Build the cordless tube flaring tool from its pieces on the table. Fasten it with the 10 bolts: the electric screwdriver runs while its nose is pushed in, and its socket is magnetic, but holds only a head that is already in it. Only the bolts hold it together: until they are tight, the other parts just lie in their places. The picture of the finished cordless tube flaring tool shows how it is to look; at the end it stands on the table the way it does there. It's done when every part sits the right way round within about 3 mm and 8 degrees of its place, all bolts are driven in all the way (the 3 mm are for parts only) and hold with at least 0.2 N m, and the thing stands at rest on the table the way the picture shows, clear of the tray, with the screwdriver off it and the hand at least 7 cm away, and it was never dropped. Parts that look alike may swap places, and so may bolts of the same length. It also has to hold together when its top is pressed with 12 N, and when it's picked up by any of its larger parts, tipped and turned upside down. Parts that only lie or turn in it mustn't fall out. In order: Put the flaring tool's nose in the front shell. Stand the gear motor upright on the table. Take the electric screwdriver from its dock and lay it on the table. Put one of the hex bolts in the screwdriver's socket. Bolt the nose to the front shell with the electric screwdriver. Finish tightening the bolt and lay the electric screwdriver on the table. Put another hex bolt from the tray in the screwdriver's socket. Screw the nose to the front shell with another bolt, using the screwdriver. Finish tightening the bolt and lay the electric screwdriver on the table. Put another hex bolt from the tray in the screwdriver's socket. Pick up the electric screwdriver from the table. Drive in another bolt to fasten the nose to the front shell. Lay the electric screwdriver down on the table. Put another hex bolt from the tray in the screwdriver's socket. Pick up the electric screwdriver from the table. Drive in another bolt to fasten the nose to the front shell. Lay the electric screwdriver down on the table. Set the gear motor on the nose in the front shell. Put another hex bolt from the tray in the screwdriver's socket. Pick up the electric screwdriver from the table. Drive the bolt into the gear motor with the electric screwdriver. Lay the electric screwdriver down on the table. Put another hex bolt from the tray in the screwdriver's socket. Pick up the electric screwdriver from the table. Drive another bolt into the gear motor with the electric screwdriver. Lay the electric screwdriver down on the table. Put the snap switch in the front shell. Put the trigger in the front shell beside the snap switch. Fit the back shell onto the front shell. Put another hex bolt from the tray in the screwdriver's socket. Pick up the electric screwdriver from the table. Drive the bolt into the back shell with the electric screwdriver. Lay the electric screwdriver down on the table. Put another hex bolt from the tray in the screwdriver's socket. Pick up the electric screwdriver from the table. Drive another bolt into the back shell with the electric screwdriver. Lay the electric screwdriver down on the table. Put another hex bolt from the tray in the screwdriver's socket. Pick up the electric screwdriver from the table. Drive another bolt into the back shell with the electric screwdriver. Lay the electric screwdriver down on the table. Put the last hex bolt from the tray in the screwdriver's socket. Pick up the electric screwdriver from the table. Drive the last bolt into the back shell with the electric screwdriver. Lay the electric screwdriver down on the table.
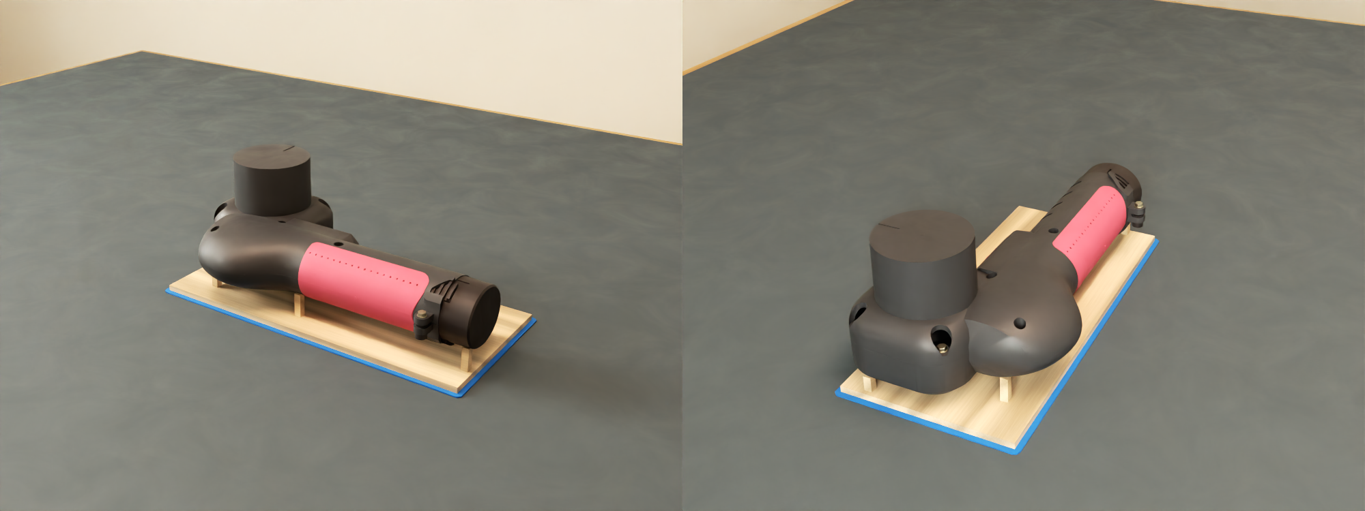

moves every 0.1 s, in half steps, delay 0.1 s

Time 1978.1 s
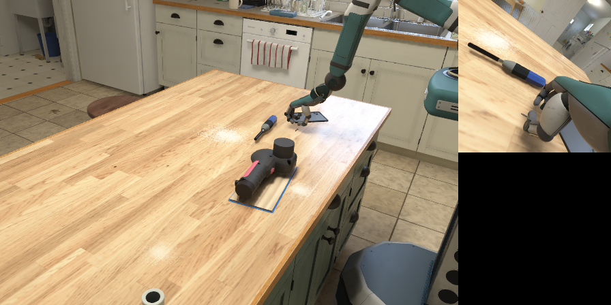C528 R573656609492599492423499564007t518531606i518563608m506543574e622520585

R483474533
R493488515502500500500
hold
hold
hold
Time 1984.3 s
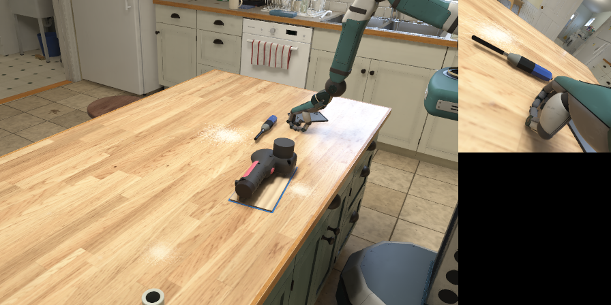C528 R575663605493599488424502565000t518539606i519553607m506543574e620525585

Rt500499500i499500500
Rt500501499i500499499m500500499
Ri500498499m500500497
Rt500502499
R500502500m500500497
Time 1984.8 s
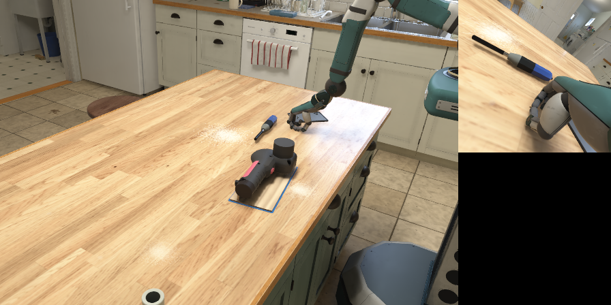C528 R575663605493599488424502565000t518539605i519552607m506543572e620525585

Rm500500497
R500500500i500498499m500500497
R502498500m500500497
R500494502m500500497
R500490502m500500497
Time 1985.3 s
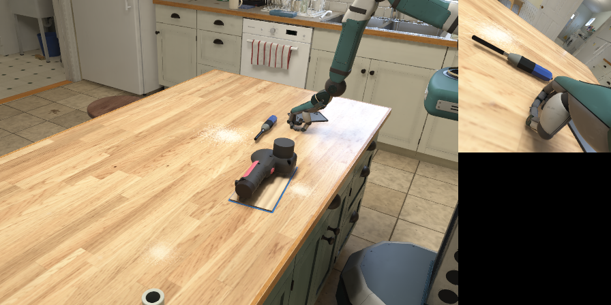C528 R575663605493599488424502565000t518539605i519552607m506544568e620524585

R500486500m500501498
R500484500
R500488500
hold
hold
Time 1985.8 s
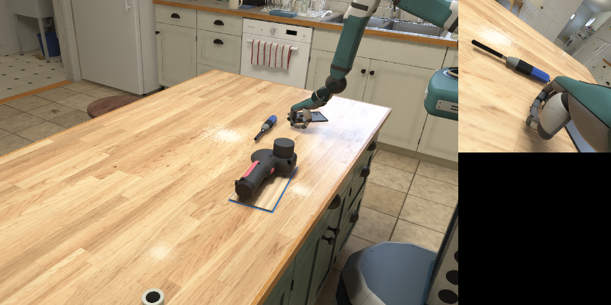C528 R575659605493599488424502565000t518539605i519552607m506544565e621522585

hold
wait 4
R498488500t500503499i500496499m500500499
R498468496i501496498m500500498
R483458482504494504500t501504498
R459464460507488513500i501496498
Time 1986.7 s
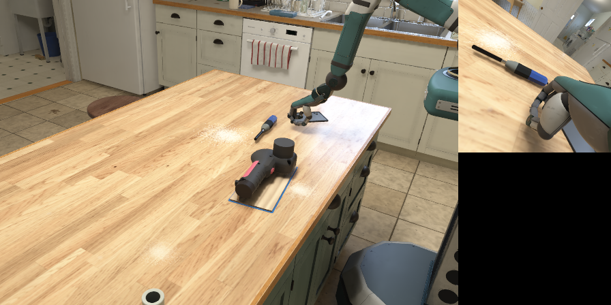C528 R574654604492599489423501564000t518539606i519552607m506544564e622517583

R437478444508482519500
R425490435510482521500t500505498m500501499
R424496433510480523500
R426500431508482523500
R428502429508482523500
